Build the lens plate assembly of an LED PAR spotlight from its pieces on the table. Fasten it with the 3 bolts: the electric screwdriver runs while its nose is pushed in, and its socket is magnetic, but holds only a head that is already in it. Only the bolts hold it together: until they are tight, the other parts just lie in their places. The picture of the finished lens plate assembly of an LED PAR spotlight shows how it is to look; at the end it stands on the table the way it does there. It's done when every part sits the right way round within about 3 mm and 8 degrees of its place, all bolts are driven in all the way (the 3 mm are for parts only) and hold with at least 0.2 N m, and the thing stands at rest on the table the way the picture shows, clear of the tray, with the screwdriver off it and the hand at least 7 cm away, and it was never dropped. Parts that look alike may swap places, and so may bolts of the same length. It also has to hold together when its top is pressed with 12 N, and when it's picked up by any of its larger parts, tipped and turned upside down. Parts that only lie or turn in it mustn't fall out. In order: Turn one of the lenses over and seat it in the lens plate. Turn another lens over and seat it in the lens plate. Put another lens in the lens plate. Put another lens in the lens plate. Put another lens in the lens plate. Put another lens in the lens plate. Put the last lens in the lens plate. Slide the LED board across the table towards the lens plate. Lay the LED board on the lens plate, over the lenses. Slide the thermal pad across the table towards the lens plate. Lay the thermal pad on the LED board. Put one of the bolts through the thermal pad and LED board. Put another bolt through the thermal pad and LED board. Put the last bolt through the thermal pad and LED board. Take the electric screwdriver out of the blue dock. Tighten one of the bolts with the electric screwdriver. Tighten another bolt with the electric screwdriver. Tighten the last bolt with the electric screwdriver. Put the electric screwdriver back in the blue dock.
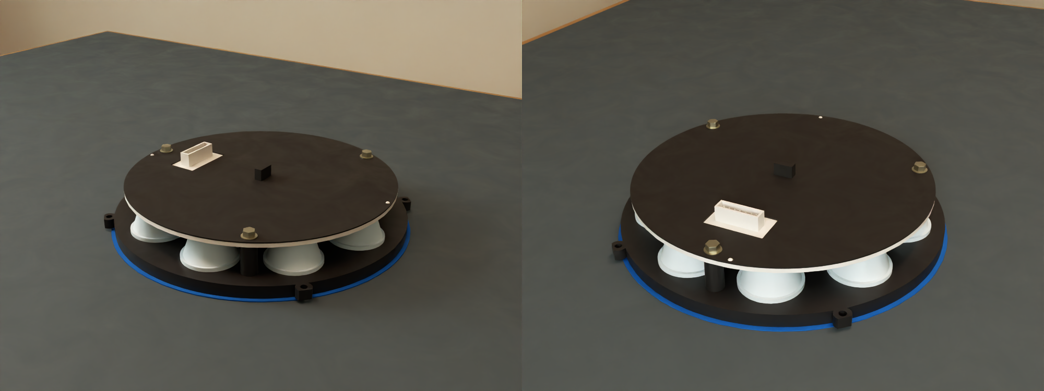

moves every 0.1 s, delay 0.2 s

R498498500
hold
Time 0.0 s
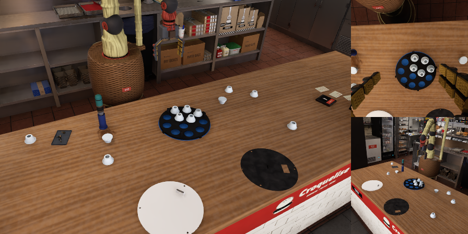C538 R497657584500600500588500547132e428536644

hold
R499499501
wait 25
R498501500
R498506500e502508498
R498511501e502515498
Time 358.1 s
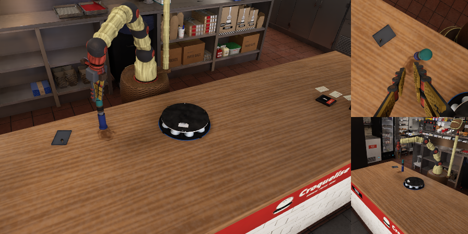C538 R406686523485598511553499585020e439611619

R456527488494508494500
R458529489494508494500
R460531488494508494500
R461532489494508495500
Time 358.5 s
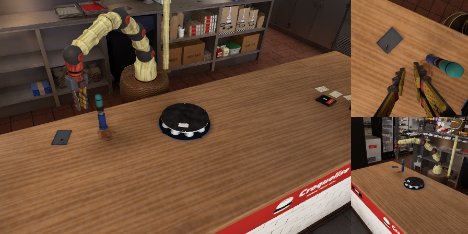C538 R384699518497600504564499577020e427618614

R464533491494507496500
R467533493495507496500
R471536493495506496500
R474540493495505497500
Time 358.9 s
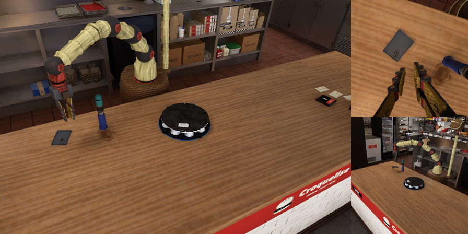C538 R370712514503600497571500570020e416627610

R478541493496504498500
R482536494497504498500
R488527496497503499500
R493517499
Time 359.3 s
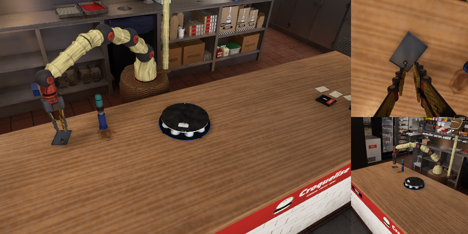C538 R360729511507599492576500565020e407638606

R498507501498501500500
R500500501
hold
hold
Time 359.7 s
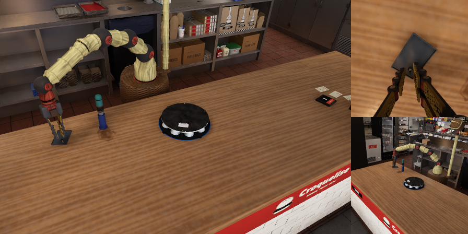C538 R358734511508599490577501563020e406640606

hold
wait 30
R501495502
R502490504501499500500
R505486507501497501500
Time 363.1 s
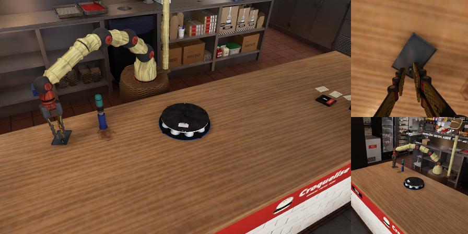C538 R358734511508599490577501563020e406639606

R511487512502493502500
R518490519503488503500
R522494524504485504500
R523499527504484505500
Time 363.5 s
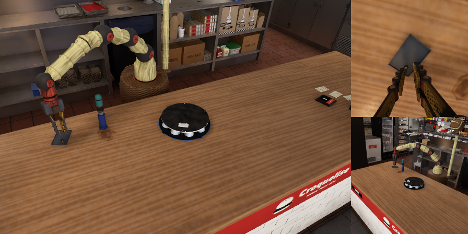C538 R363730515506600493570501571020e410634609

R520502524504486505500
R514502517503490503500
R507500510502494501500
R502499505
